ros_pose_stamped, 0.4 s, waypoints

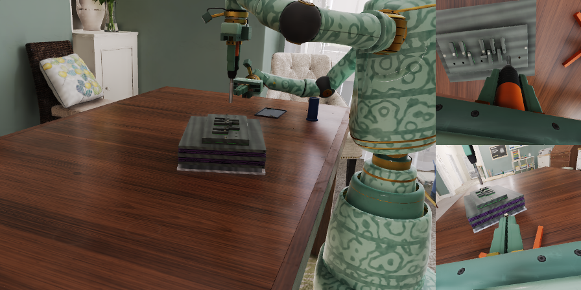R 561 45 116, 9 99 -10, 100 -9 0, 2. L 490 321 245, 0 1 -100, 0 -100 -1, 30. Base. Camera 107 1447 391, 33 -89 -31, -93 -36 4
right_pose: {position: {x: 0.5610, y: 0.0451, z: 0.1159}, orientation: {x: -0.547, y: -0.500, z: -0.496, w: 0.452}}
right_gripper: {position: 0.0015}
left_pose: {position: {x: 0.4904, y: 0.3206, z: 0.2447}, orientation: {x: -1.000, y: -0.001, z: -0.001, w: 0.006}}
left_gripper: {position: 0.0301}
base: {forward: 0.0000, left: 0.0000, turn_left: 0.000}

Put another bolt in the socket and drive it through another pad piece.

right_pose: {position: {x: 0.5606, y: 0.0451, z: 0.1160}, orientation: {x: -0.547, y: -0.500, z: -0.496, w: 0.452}}
right_gripper: {position: 0.0000}
left_pose: {position: {x: 0.5267, y: 0.1792, z: 0.2620}, orientation: {x: -1.000, y: 0.000, z: -0.002, w: 0.004}}
left_gripper: {position: 0.0000}
base: {forward: -0.0001, left: 0.0003, turn_left: 0.000}
